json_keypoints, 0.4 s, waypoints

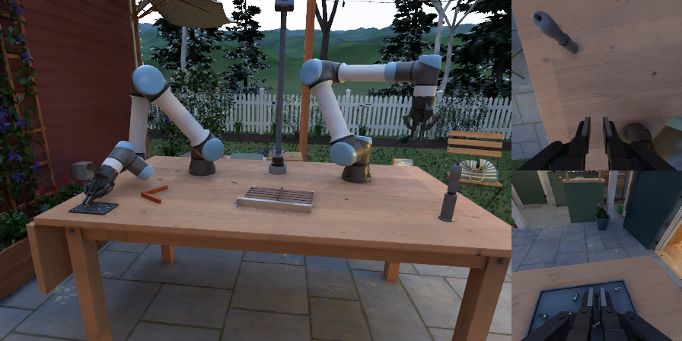R 608 -707 38, 81 -13 -56, -16 -99 0, 6. L 338 573 291, -1 0 -100, -13 -99 0, 18. Camera 1563 51 470, -95 -11 -28, -11 99 1
{"right": {"points": [510.4, -690.8, 106.1, 610.3, -693.8, 38.3, 606.1, -719.8, 38.4]}, "left": {"points": [338.6, 572.1, 410.6, 335.1, 553.9, 290.5, 340.1, 591.5, 290.6]}}

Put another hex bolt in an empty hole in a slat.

{"right": {"points": [503.2, -623.1, 147.9, 598.6, -626.5, 74.2, 595.8, -652.3, 76.3]}, "left": {"points": [338.7, 572.0, 410.4, 335.2, 553.8, 290.4, 340.2, 591.4, 290.5]}}
